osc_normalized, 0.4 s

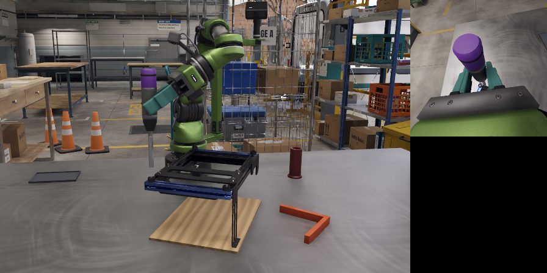R 257 -447 305, -52 -64 -57, -77 64 -2, 35. Camera 859 -1052 431, -58 78 -22, 80 60 0

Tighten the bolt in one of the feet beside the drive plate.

[0.006, -0.031, -0.031, 0.005, 0.005, -0.008, 0.99]
